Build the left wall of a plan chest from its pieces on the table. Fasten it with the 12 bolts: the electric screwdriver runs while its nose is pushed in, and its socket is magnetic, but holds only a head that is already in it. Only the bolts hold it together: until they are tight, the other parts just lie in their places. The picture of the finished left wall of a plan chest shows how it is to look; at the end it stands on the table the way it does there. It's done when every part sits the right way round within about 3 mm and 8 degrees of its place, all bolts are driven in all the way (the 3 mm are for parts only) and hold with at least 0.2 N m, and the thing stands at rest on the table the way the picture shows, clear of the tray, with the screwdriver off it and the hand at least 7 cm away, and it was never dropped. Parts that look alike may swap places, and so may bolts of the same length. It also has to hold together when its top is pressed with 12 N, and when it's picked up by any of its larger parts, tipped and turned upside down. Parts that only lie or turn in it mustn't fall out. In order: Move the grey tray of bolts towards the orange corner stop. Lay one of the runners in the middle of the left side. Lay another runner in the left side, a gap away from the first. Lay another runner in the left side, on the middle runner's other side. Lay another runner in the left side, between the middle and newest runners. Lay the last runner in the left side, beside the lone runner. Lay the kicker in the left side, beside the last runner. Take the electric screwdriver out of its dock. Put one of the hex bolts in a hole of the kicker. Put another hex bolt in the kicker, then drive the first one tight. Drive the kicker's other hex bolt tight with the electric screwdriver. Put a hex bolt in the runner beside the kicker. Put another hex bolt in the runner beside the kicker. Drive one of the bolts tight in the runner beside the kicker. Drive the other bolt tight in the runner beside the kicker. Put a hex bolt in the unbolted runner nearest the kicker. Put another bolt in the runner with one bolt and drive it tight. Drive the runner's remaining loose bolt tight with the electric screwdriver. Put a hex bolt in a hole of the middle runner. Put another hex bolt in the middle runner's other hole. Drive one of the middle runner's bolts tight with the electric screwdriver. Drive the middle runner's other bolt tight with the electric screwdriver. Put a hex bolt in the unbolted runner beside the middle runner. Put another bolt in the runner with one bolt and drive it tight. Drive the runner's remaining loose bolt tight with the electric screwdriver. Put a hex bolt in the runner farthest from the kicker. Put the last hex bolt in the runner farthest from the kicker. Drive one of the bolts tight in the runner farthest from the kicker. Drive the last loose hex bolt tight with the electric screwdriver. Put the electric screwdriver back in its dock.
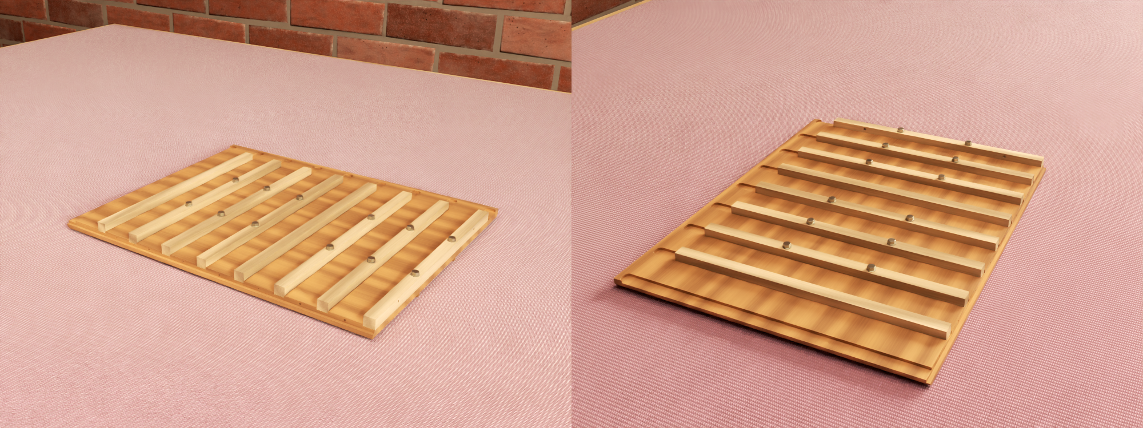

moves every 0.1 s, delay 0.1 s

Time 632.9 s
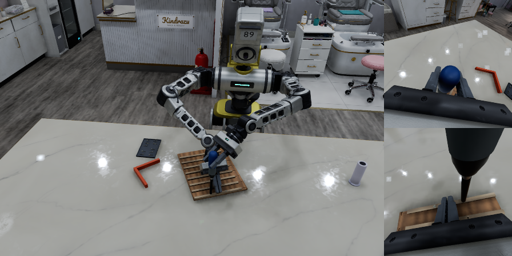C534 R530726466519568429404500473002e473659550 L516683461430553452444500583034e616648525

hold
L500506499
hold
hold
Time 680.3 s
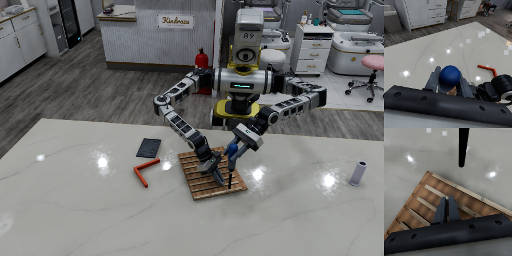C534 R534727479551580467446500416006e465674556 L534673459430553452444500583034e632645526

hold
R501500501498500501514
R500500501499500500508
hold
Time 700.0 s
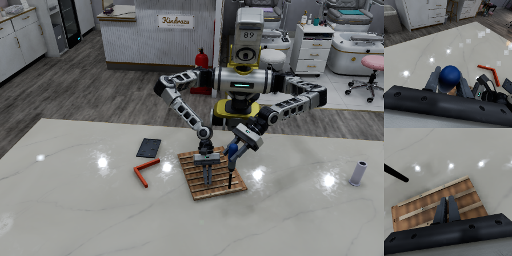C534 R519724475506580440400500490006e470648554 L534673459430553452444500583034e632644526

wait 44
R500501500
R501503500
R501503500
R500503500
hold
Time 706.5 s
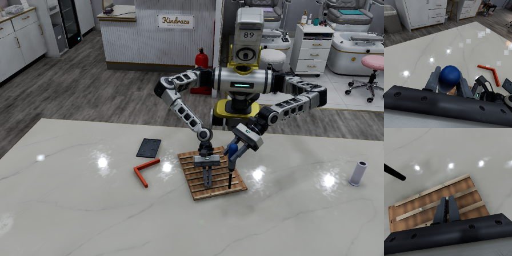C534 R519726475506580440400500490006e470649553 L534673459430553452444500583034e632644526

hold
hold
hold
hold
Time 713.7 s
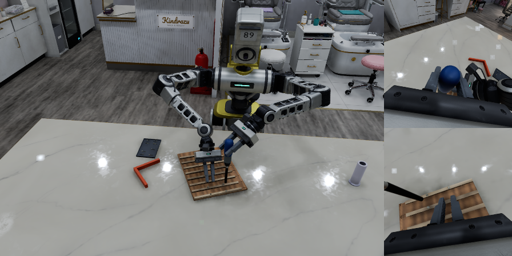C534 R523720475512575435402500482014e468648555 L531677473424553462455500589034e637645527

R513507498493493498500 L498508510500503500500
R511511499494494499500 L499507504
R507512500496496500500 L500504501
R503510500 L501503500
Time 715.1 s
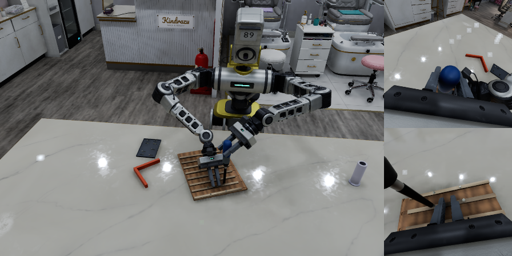C534 R528726474520568429404500473003e467656554 L530681476423553464457500590034e638647527

hold
hold
hold
hold
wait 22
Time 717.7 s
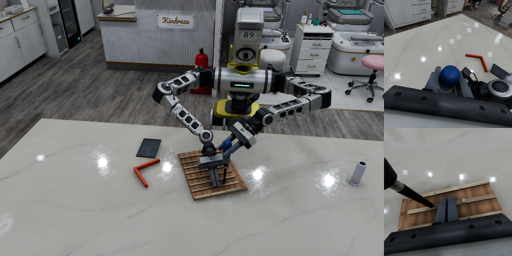C534 R528726474520568429404500473002e467656554 L530681476423553464457500590034e638647527

hold
hold
hold
hold
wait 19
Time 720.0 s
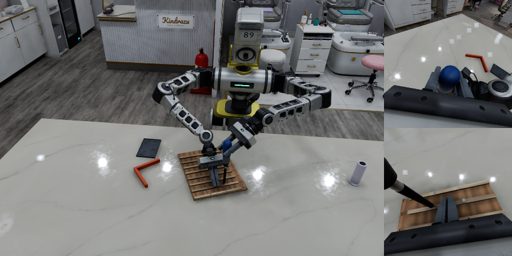C534 R528726474520568429404500473002e467656554 L530681476423553464457500590034e638647527

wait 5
L500500500
L499501500
hold
L500501500
L500502500
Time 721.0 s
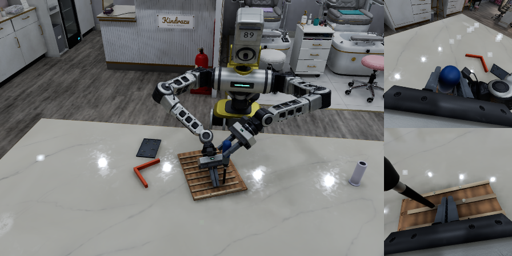C534 R528726474520568429404500473002e467656554 L530681476423553464457500590034e637647527

L500503500
L499502499
hold
L499500499
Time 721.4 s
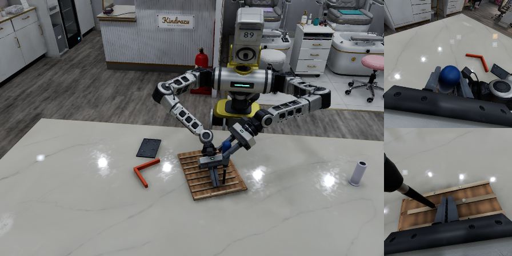C534 R528726474520568429404500473002e467656554 L530682476423553464457500590034e637647527

L498500499
L498500499
L498501499
L500501500
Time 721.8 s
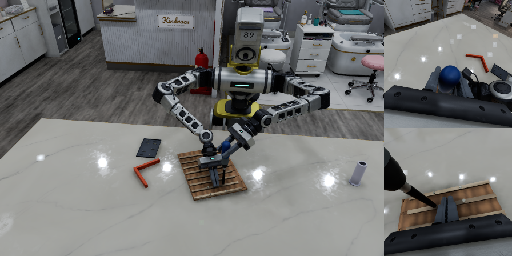C534 R528726474520568429404500473002e467656554 L529682475423553464457500590034e636647526

hold
L502501500
L502501500
hold
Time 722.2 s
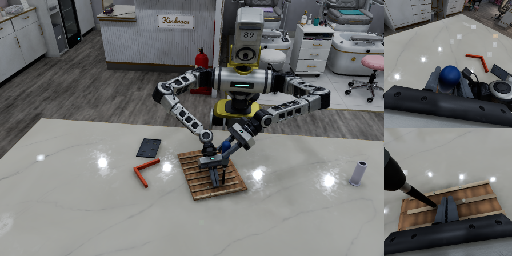C534 R528726474520568429404500473002e467656554 L530682476423553464457500590034e637647527

hold
hold
hold
hold
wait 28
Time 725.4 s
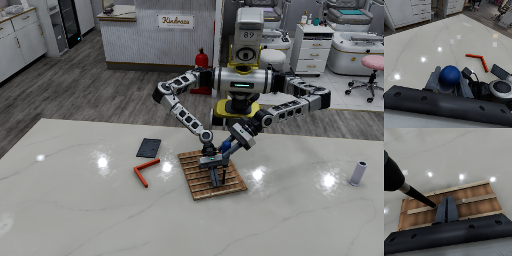C534 R528726474520568429404500473002e467656554 L530682476423553464457500590034e637647527

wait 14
L500500500
hold
L499500501
L498500502
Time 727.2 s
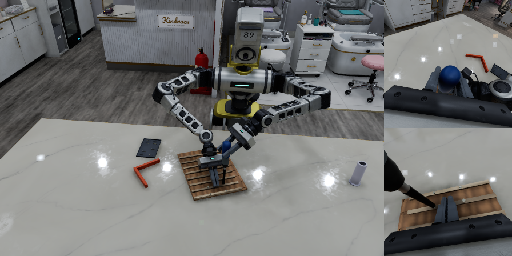C534 R528726474520568429404500473002e467656554 L530682476423553464457500590034e637647527

hold
hold
hold
L500497499
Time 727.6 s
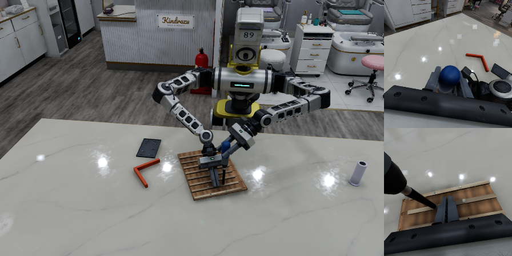C534 R528726474520568429404500473002e467656554 L529682476424553463457501590034e637647527

L500497498
hold
L501499500
hold
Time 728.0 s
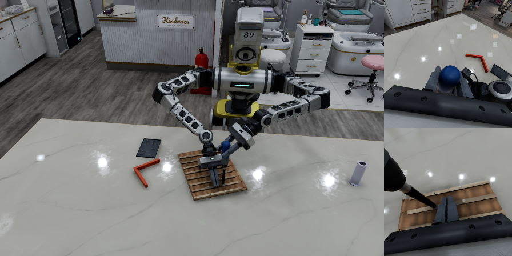C534 R528726474520568429404500473002e467656554 L529682476423553464457500590034e637647527

hold
hold
hold
hold
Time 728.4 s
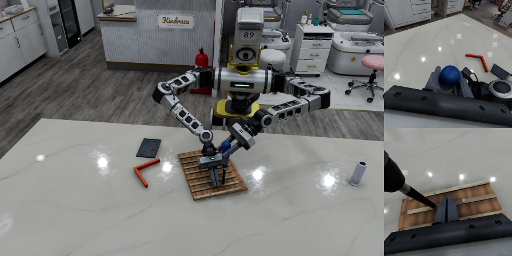C534 R528726474520568429404500473002e467656554 L529682476423553464457500590034e637647527

hold
hold
hold
hold
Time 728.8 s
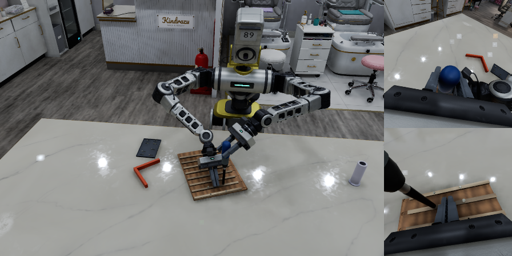C534 R528726474520568429404500473002e467656554 L530682476423553464457500590034e637647527

hold
hold
hold
hold
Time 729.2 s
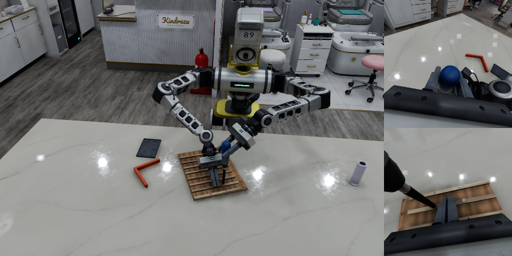C534 R528726474520568429404500473002e467656554 L530682476423553464457500590034e637647527

hold
hold
hold
hold
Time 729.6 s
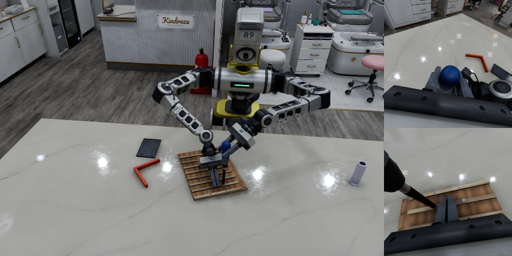C534 R528726474520568429404500473002e467656554 L530682476423553464457500590034e637647527

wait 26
L500500499
hold
L500501499
hold
L500502499
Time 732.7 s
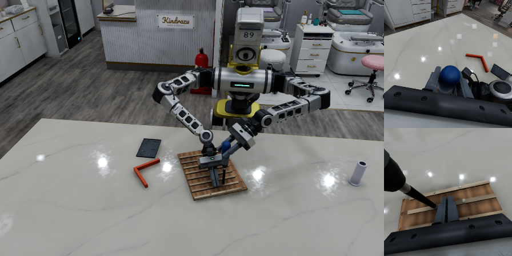C534 R528726474520568429404500473002e467656554 L530682476423553464457500590034e637648526

L500503500
L500504500
L500505499
L500506499
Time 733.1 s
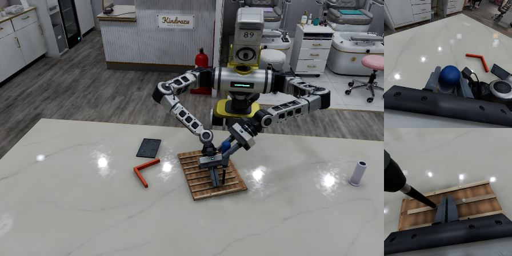C534 R528726474520568429404500473002e467656554 L530682476423553464457500590034e637648526

L500506499
L500506499
L500506499
hold
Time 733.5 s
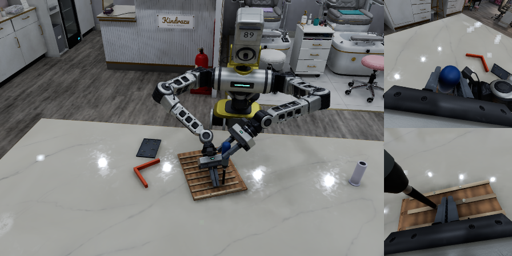C534 R528726474520568429404500473002e467656554 L530683476423553464457500590034e637648526

hold
hold
hold
hold
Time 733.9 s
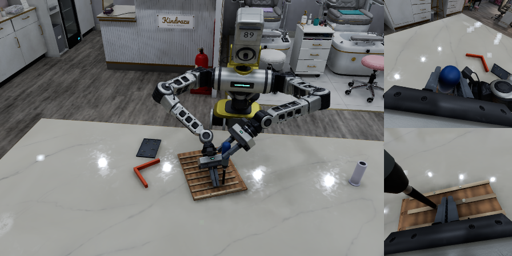C534 R528726474520568429404500473002e467656554 L530683476423553464457500590034e637648526

hold
hold
hold
hold
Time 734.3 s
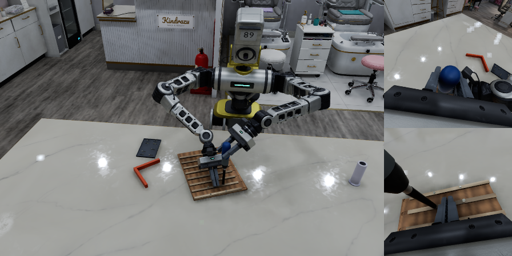C534 R528726474520568429404500473002e467656554 L530683476423553464457500590034e637648526

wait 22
L500505499
hold
L500506499
hold
hold
L500505500
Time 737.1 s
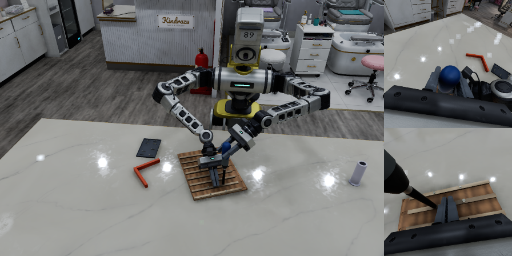C534 R528726474520568429404500473002e467656554 L530683476423553464457500590034e637648526

hold
L500505499
L500506499
hold
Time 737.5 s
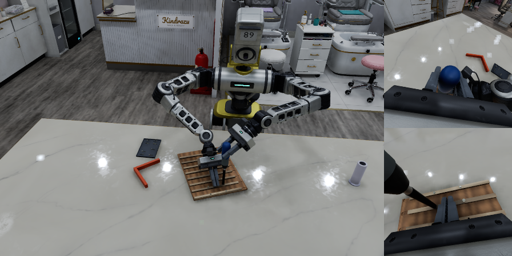C534 R528726474520568429404500473002e467656554 L530683476423553464457500590034e637648526

hold
L500506499
hold
hold
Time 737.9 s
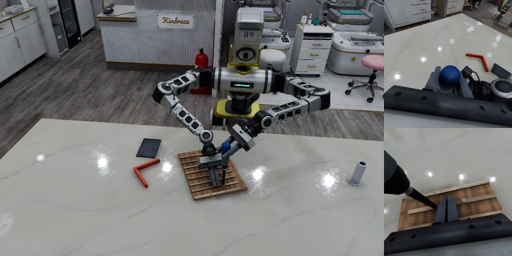C534 R528726474520568429404500473002e467656554 L530683476423553464457500590034e637648526

hold
L500506499
hold
hold
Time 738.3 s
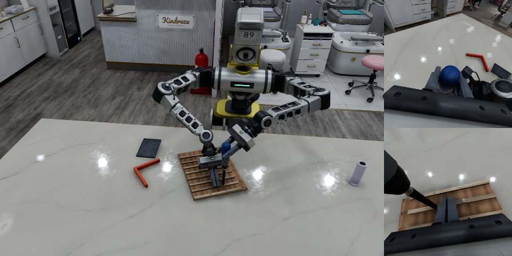C534 R528726474520568429404500473002e467656554 L530684476423553464457500590034e637648526

L500505498
hold
hold
hold
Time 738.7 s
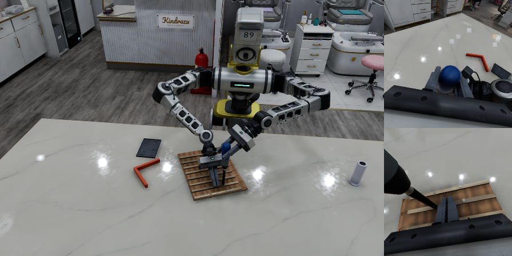C534 R528726474520568429404500473002e467656554 L530684476423553464457500590034e637648526

L500506499
hold
hold
hold
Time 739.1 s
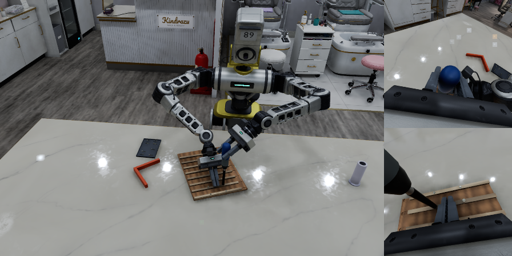C534 R528726474520568429404500473002e467656554 L530684476423553464457500590034e637649526

hold
L500506499
hold
hold
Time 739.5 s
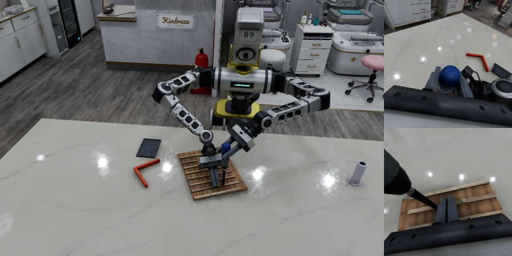C534 R528726474520568429404500473002e467656554 L530684476423553464457500590034e637649526

hold
L500506499
hold
hold
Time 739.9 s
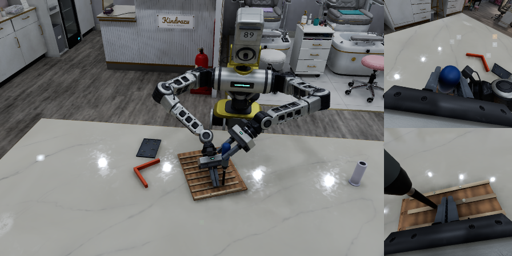C534 R528726474520568429404500473002e467656554 L530684476423553464457500590034e637649526

hold
L500506499
hold
hold
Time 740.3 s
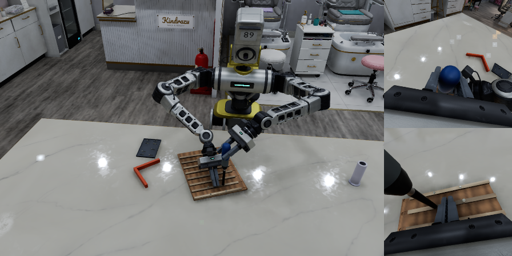C534 R528726474520568429404500473002e467656554 L530684476423553464457500590034e637649526

hold
L500506499
hold
hold
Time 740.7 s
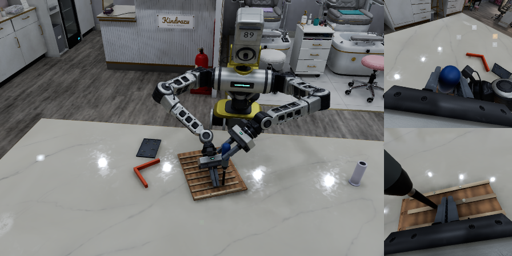C534 R528726474520568429404500473002e467656554 L530684476423553463457500590034e637648526

hold
L500506499500500500500
hold
hold
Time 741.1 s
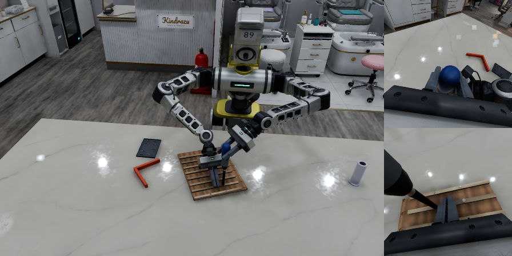C534 R528726474520568429404500473002e467656554 L530684476423553463457500590034e637649526

hold
hold
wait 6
L500504499
L500501498
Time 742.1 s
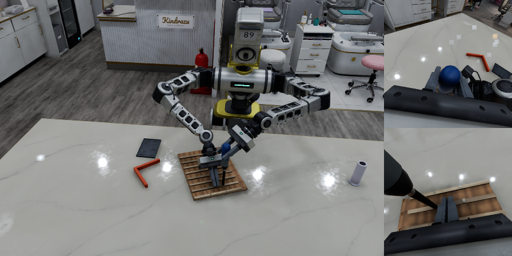C534 R528726474520568429404500473002e467656554 L530684476423553463457500590034e637648526

L500495498e498495501
L498490496
L494483492
L490479486
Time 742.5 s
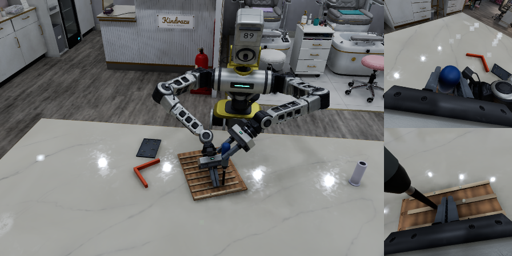C534 R528726474520568429404500473002e467656554 L528680474423553463457500590034e635647526

L483490485
L477496486
L473500492
L474502498
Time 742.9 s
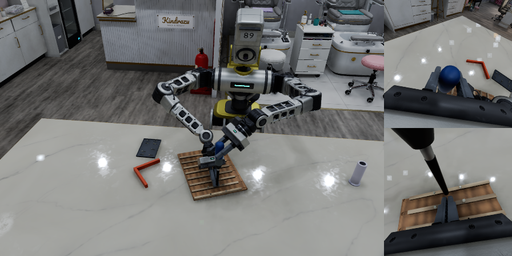C534 R528726474520568429404500473002e467656554 L519678468423553464457500590034e624649525

L479504504
L486506507
L493505506
L497504504
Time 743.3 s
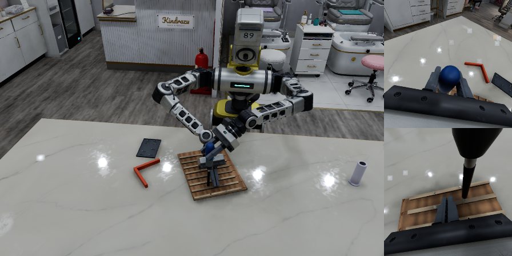C534 R528726474520568429404500473002e467656554 L512680471423553463457500590034e618649525

L500503501
hold
hold
L500500500
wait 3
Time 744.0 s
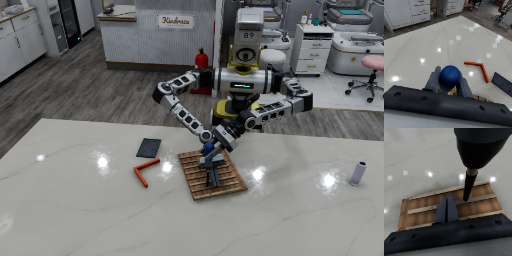C534 R528726474520568429404500473002e467656554 L512681471423553463457500590034e618649525

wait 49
L501500500
L501501499
L501502499
L500502500
hold
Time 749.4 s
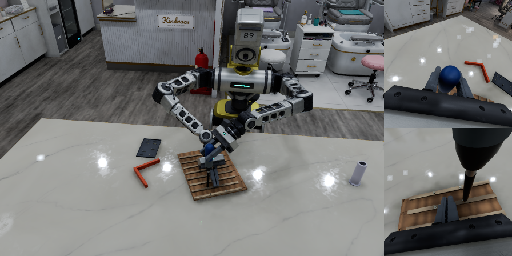C534 R528726474520568429404500473002e467657554 L513682471423553463457500590034e618650525

L501501501
L502501501
L502501500
L502500500
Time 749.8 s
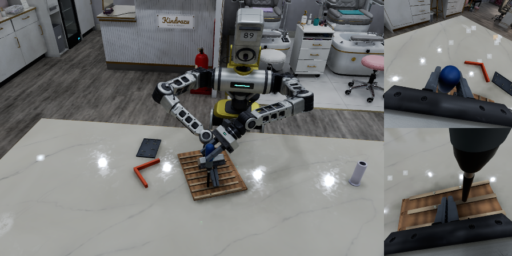C534 R528726474520568429404500473002e467657554 L513682471423553463457500590034e619650525

L502500500
L501500500
L500500499
L499500499
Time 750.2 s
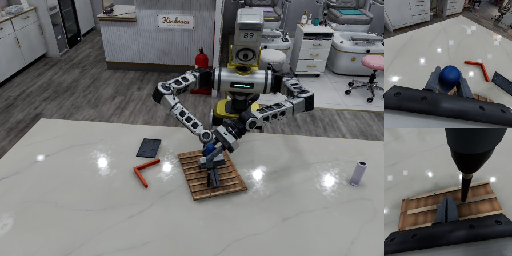C534 R528726474520568429404500473002e467657554 L513682471423553463457500590034e620650525

L498499499
hold
hold
hold
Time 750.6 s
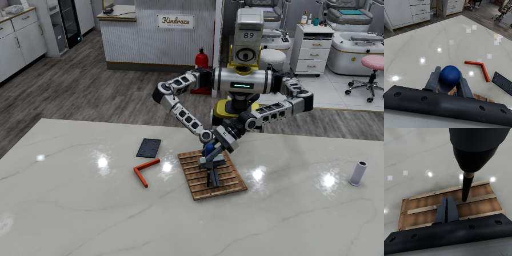C534 R528726474520568429404500473002e467657554 L513682471423553463457500590034e619650525

hold
hold
hold
hold
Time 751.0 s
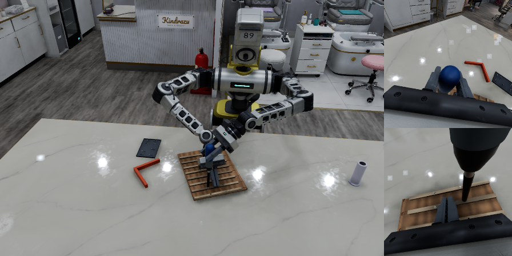C534 R528726474520568429404500473002e467656554 L513682471423553463457500590034e619650525

hold
hold
hold
hold
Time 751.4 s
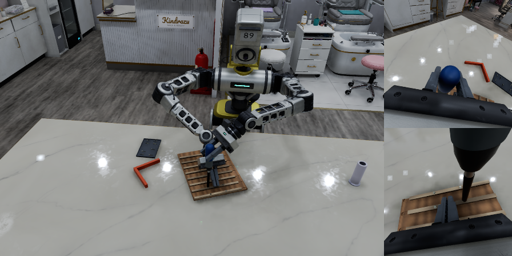C534 R528726474520568429404500473002e467656554 L513682471423553463457500590034e619650525

hold
hold
hold
hold
hold
